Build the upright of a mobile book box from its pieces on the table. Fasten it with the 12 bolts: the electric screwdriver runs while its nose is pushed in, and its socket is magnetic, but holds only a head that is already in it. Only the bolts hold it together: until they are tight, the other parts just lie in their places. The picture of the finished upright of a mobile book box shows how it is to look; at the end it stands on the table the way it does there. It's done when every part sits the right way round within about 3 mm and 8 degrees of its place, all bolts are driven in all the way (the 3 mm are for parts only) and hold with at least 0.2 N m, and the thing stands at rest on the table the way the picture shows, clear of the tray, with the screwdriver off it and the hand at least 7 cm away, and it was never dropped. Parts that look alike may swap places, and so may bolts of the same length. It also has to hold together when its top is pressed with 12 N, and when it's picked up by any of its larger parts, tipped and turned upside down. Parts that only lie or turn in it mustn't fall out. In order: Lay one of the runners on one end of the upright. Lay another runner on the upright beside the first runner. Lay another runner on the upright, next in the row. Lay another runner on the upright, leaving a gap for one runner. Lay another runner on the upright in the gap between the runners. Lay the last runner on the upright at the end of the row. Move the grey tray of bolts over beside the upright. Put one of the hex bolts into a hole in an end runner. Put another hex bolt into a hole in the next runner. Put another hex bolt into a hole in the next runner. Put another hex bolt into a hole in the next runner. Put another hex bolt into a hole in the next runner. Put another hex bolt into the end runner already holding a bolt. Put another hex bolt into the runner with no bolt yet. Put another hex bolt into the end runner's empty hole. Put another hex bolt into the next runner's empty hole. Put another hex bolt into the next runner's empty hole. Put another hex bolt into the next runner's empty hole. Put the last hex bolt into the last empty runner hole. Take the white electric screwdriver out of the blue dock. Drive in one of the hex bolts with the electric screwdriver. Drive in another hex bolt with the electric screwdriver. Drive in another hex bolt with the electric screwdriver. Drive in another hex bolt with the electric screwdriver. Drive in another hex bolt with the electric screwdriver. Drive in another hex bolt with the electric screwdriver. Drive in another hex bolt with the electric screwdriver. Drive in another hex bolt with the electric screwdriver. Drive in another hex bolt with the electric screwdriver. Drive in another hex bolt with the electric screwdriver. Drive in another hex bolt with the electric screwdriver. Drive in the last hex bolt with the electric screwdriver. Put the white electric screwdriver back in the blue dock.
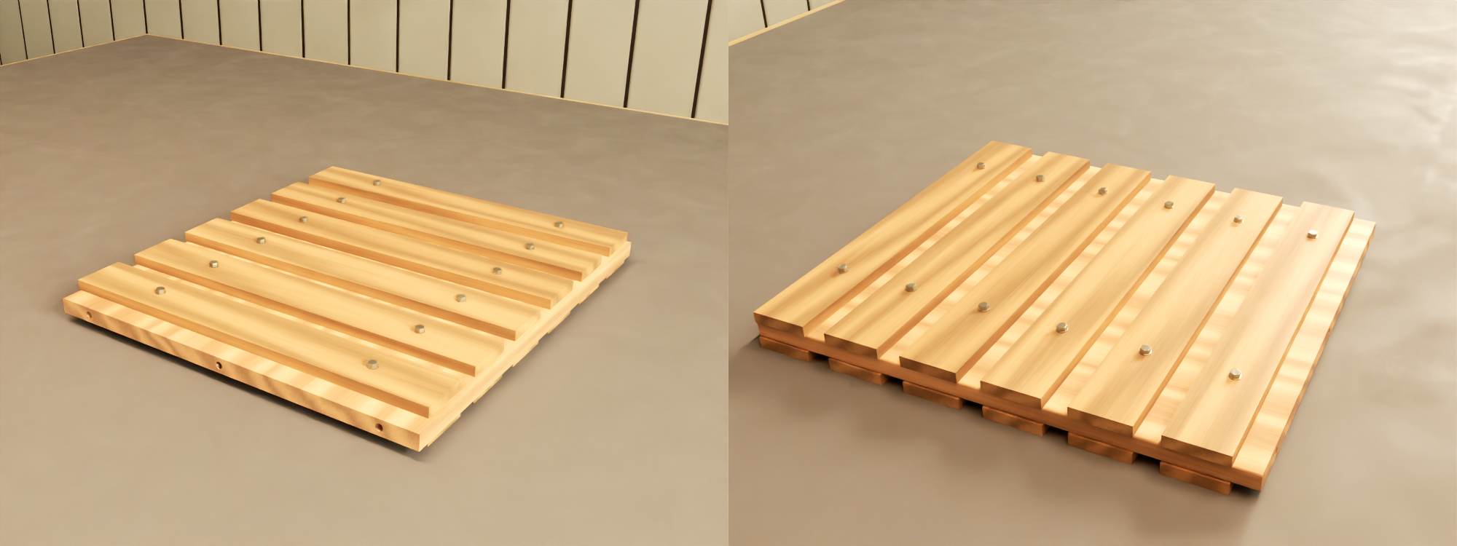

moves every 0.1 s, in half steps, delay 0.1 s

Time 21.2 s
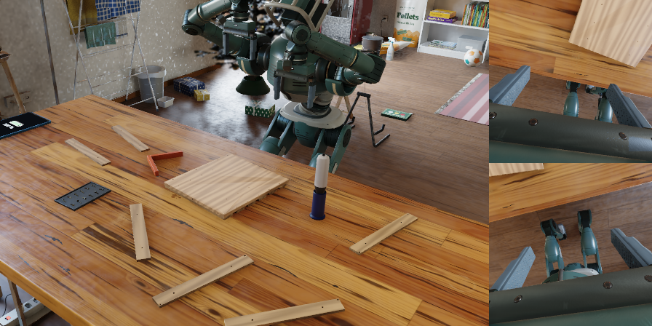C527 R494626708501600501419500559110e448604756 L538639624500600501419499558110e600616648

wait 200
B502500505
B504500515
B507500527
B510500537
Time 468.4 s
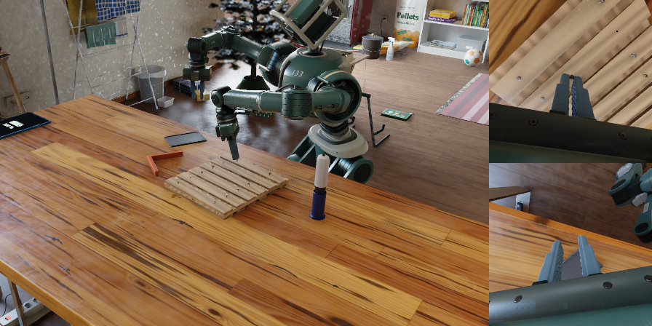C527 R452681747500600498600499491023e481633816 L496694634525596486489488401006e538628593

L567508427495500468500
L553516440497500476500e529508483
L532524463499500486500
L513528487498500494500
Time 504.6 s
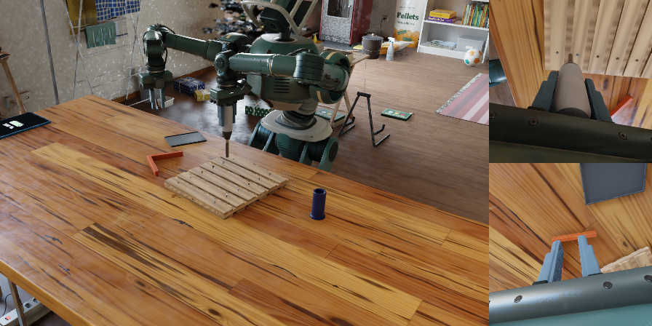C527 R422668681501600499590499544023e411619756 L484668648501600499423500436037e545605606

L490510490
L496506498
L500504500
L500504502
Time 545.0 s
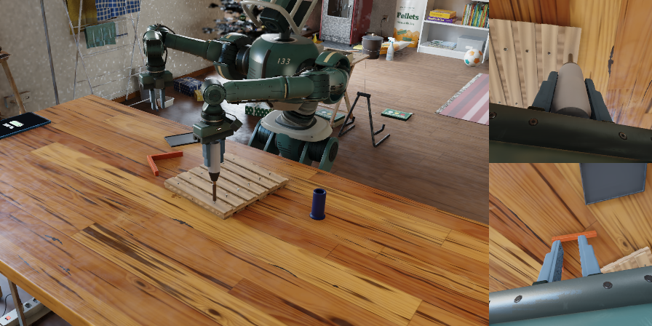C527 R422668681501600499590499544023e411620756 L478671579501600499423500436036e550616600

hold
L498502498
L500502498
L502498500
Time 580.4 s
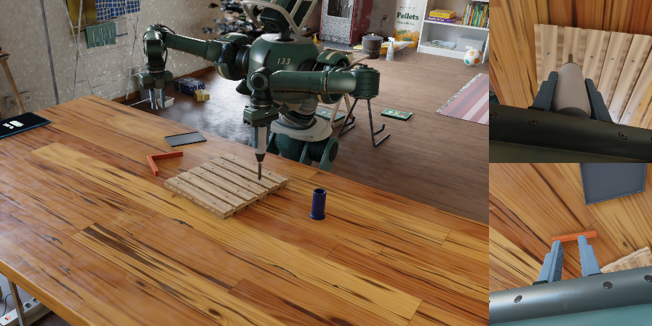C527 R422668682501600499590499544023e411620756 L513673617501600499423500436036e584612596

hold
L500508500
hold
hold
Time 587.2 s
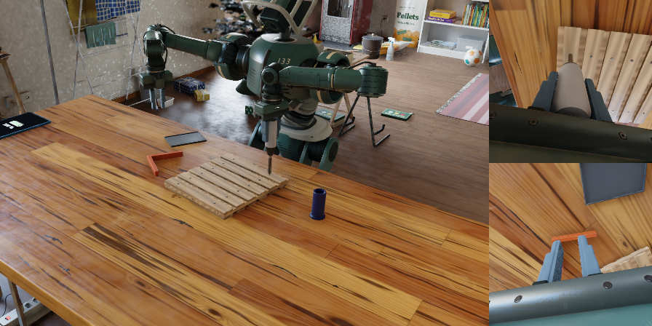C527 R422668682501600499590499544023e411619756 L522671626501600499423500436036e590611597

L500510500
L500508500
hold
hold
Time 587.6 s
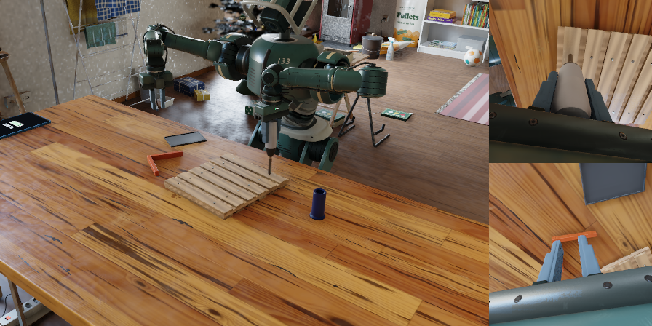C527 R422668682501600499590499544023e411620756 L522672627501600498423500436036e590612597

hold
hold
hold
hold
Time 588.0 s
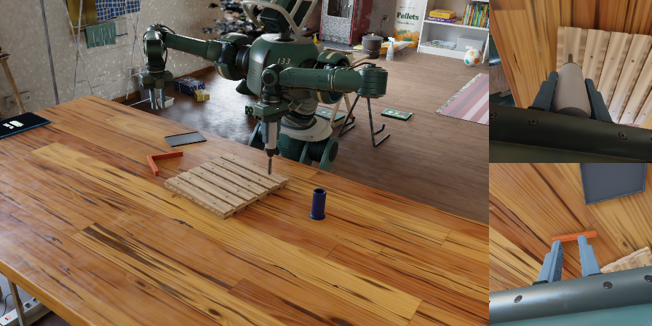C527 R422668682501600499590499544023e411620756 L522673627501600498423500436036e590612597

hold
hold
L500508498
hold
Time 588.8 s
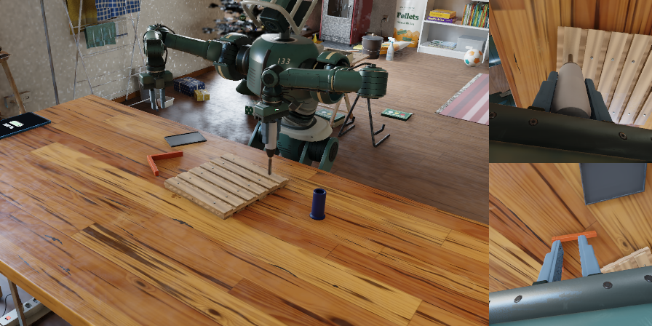C527 R422668682501600499590499544023e411620756 L522673626501600499423500436036e590612597

hold
L500508498
hold
hold
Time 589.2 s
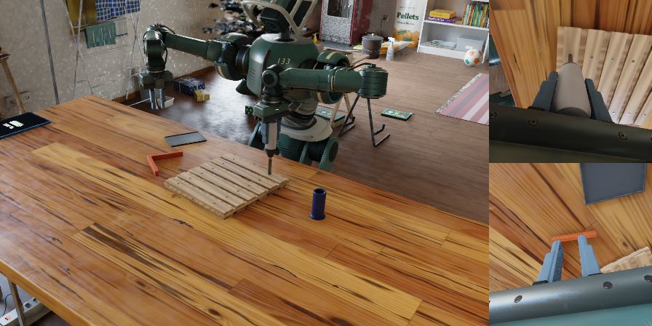C527 R422668682501600499590499544023e411620756 L522673626501600499423500436036e590612597

L500508500
hold
hold
hold
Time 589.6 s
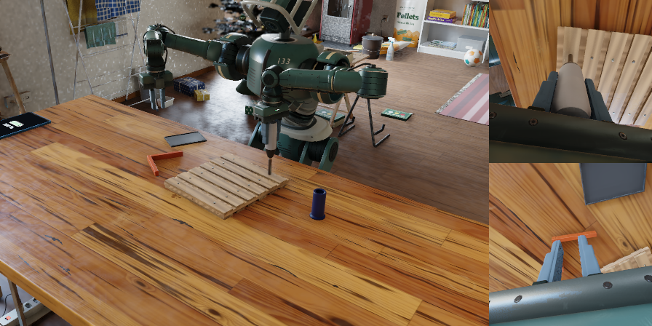C527 R422668682501600499590499544023e411620756 L522673626501600499423500436036e590612597

L500506498
hold
L500508498
hold
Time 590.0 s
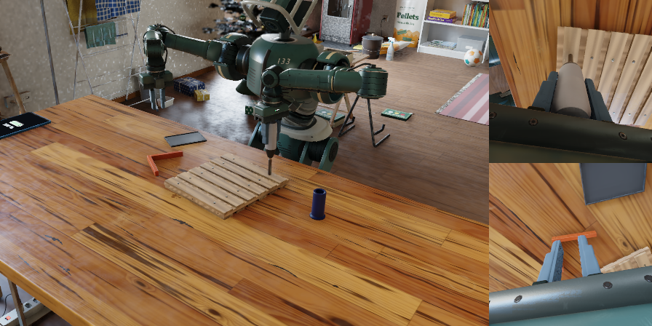C527 R422668682501600499590499544023e411620756 L522673626501600499423500436036e590612597

hold
hold
hold
hold
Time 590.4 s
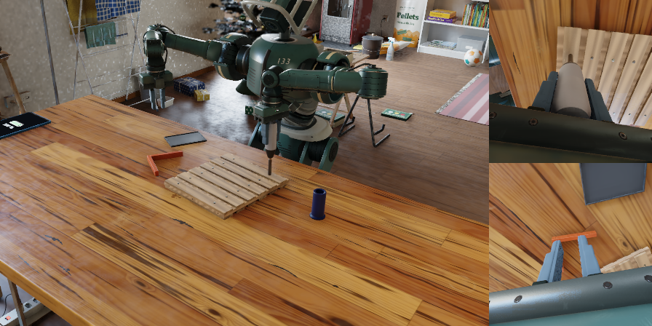C527 R422668682501600499590499544023e411620756 L522674626501600499423500436036e590612597

hold
L500506500
hold
hold
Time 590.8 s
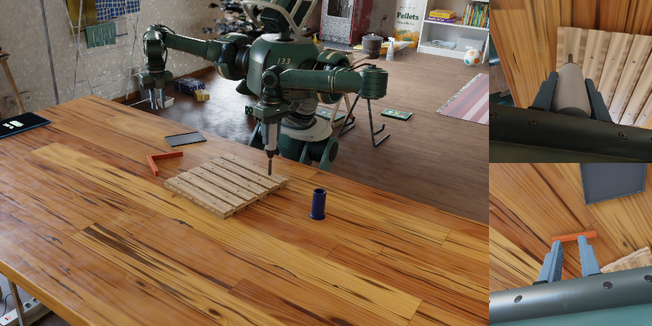C527 R422668682501600499590499544023e411620756 L522674626501600499423500436036e590612597

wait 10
L500502498
L500486498
L504468492500498500500
L519454471500490500500e538486512
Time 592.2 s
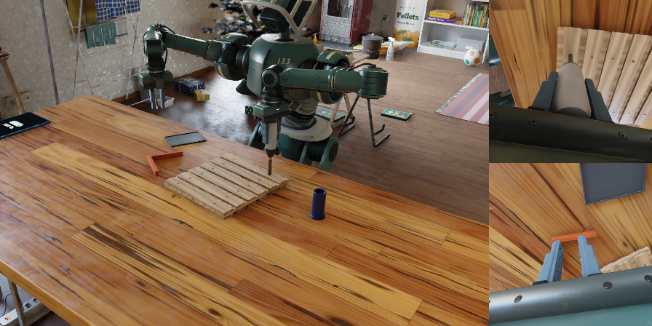C527 R422668682501600499590499544023e411620756 L522672626501600499423500436036e590612597

L534448447500482502500
L547456428500478502500
L554466418500474500500
L556472416500472500500
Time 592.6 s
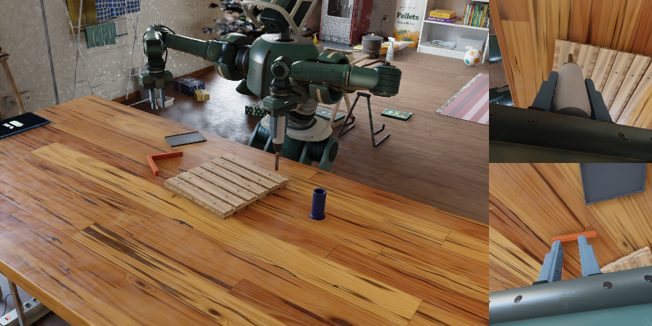C527 R422668681501600499590499544023e411620756 L529663616500600499431499428036e602612600

L556474416498472500500e555514520
L554474414498472500500
L554474414500472500500
L554474414500472498500
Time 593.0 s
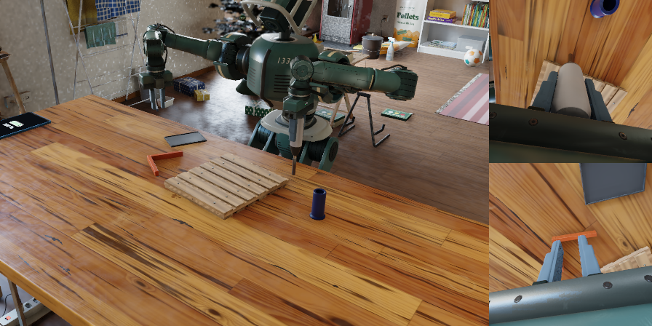C527 R422668681501600499590499544023e411619756 L541657598500600500448499415036e614616605

L554474416498472498500
L551476422498474500500
L547482432500478500500
L532496455500486500500
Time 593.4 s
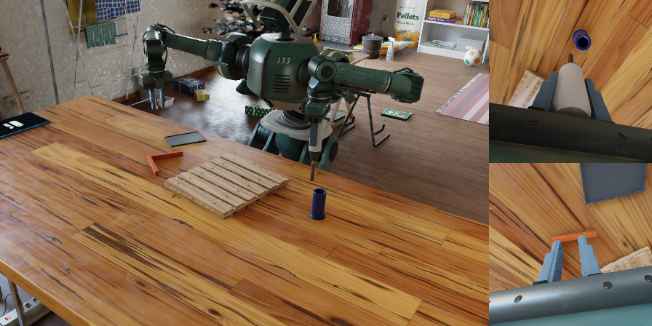C527 R422668681501600499590499544023e411619756 L553653580500600500466500406036e619618607

L515510477498492500500
L504508490
Le500494502
L498498500
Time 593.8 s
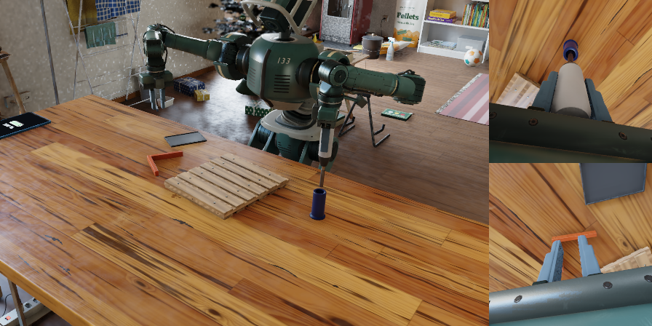C527 R422668681501600499590499544023e411619756 L557653573500600500473500404036e621620608

hold
hold
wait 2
L500504502
L498518502
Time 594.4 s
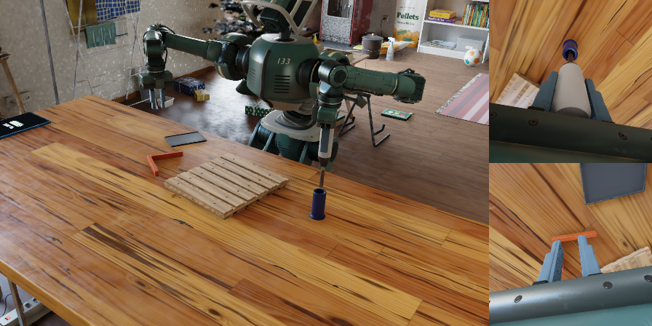C527 R422668681501600499590499544023e411619756 L557654573500600500473499404036e621619608

L498538502
L498556500
L500566500
L500566502
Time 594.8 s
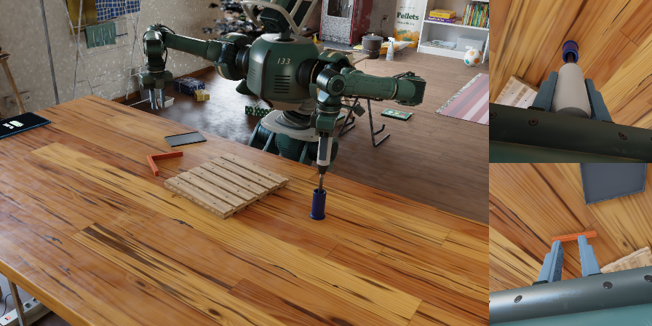C527 R422668681501600499590499544023e411619756 L557662574500600500473500404036e622621608

L498558502
L498542500
L500528500
L500520500
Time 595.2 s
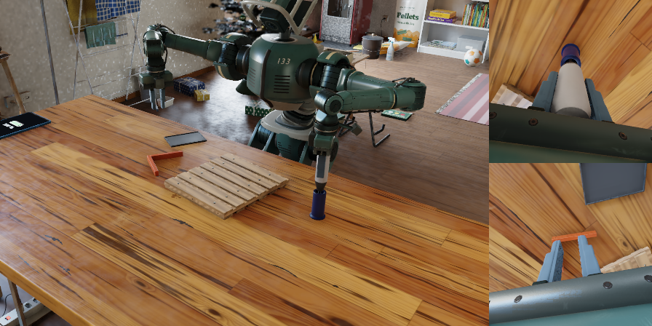C527 R422668681501600499590499544023e411619756 L556675574500600500473500404036e623625608

L500512500
hold
hold
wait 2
L500502500500500500525
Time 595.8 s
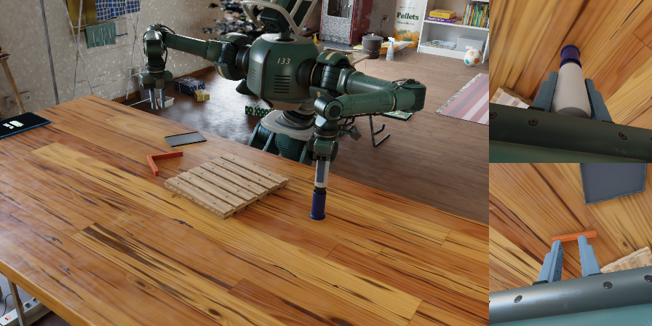C527 R422668681501600499590499544023e411619756 L557678574500600499473499404036e623626608

hold
hold
hold
hold
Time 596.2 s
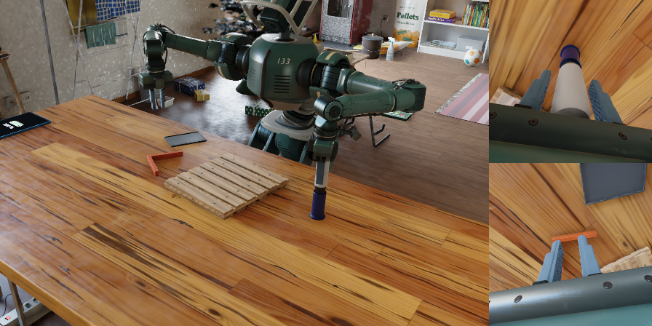C527 R422668682501600499590499544023e411619756 L557678574500600499473499404061e623626608

L500488500
L500472500
L498446500e494480500
L498422500
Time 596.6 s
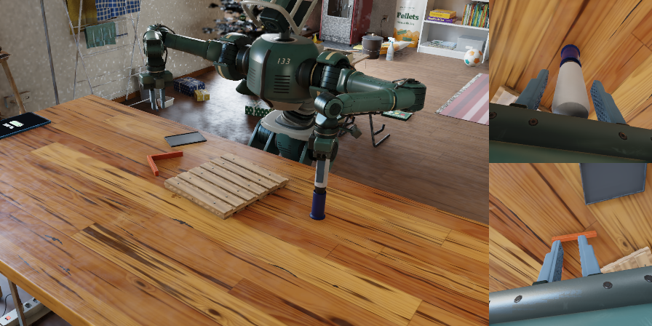C527 R422668681501600499590499544023e411619756 L557675574500600499473499404061e623625608

L498408504
L496406510
L494430536
L493464570
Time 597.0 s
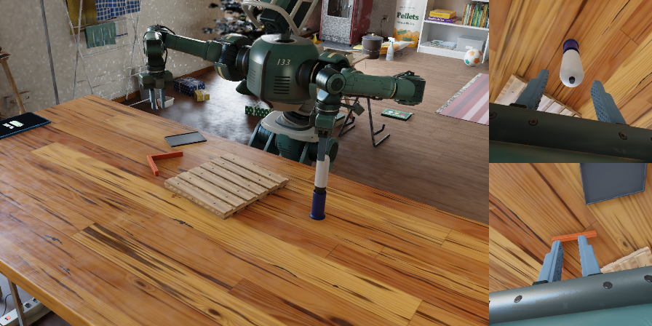C527 R422668681501600499590499544023e411620756 L556657575500600499473499404061e621620608

L492488582
L493496576
L495500560
L496502542
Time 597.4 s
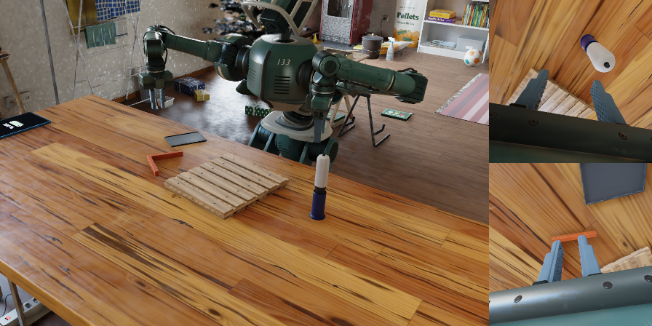C527 R422668682501600499590499544023e411620756 L554651590500600499473499404061e623619610

L497502522
hold
hold
hold
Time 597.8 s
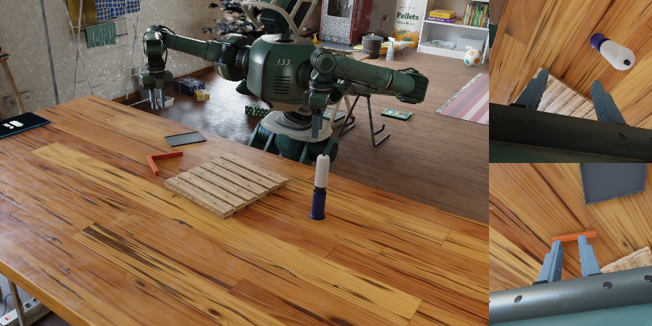C527 R422668681501600499590499544023e411620756 L554652596500600499473499404061e624619610

hold
hold
hold
hold
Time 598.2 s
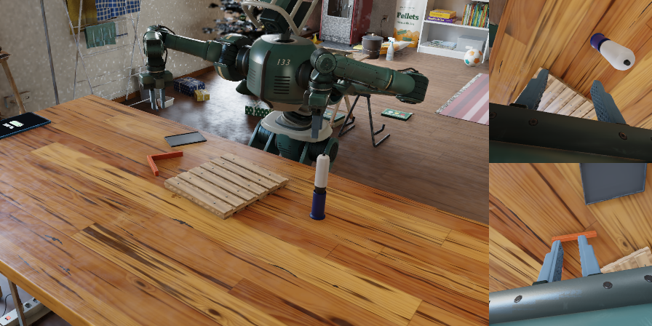C527 R422668681501600499590499544023e411620756 L554652596500600499473499404061e624620610

hold
hold
hold
hold
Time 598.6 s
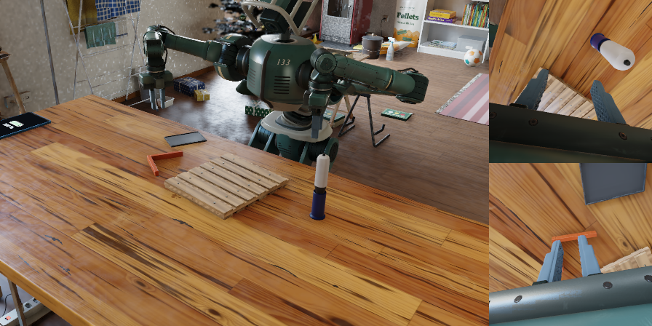C527 R422668681501600499590499544023e411620756 L554652596500600499473499404061e624620610

done
